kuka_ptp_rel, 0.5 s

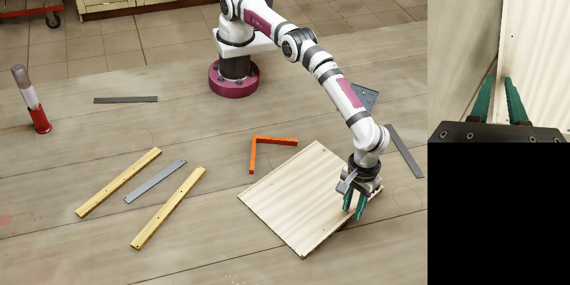R joints -12 76 32 -20 78 -125, 584 128 790, 10 4 -99, -91 -41 -10, 24. Camera 1045 -352 1668, -65 18 -74, 26 97 0

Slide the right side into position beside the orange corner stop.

PTP_REL {A1 0.05, A2 1.05, A3 -0.96, A4 0.04, A5 -0.09, A6 -0.03}
